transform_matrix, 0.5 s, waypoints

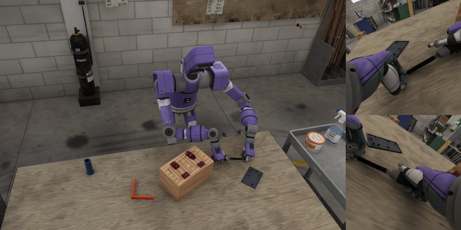R 462 115 -12, 1 9 -100, 100 -2 1, 0, tips 65 96 78, 21 30 72, 6 27 61, -11 24 58. L 478 281 -5, 0 -28 -96, -100 8 -2, 0, tips 17 -39 105, 19 -57 108, 6 -44 71, -10 -40 63. Base. Camera 1486 -541 1386, -73 22 -64, 26 96 3
right matrix: 0.014 1.000 0.013 0.462 0.996 -0.015 0.089 0.115 0.089 0.011 -0.996 -0.012; gripper: 0.000; thumb: 0.065 0.096 0.078; index: 0.021 0.030 0.072; middle: 0.006 0.027 0.061; ring: -0.011 0.024 0.058
left matrix: -0.084 -0.996 0.000 0.478 -0.958 0.081 -0.276 0.281 0.275 -0.023 -0.961 -0.005; gripper: 0.000; thumb: 0.017 -0.039 0.105; index: 0.019 -0.057 0.108; middle: 0.006 -0.044 0.071; ring: -0.010 -0.040 0.063
base: 0.000 0.000 0.000

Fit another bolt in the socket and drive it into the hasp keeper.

right matrix: 0.015 1.000 0.004 0.461 0.996 -0.015 0.087 0.106 0.087 0.002 -0.996 -0.010; thumb: 0.065 0.095 0.080; index: 0.021 0.030 0.067; middle: 0.005 0.031 0.059; ring: -0.011 0.027 0.052
left matrix: -0.076 -0.997 0.004 0.477 -0.960 0.072 -0.272 0.280 0.271 -0.025 -0.962 -0.006; gripper: 0.005; thumb: 0.017 -0.033 0.106; index: 0.018 -0.061 0.108; middle: 0.006 -0.044 0.073; ring: -0.010 -0.040 0.064
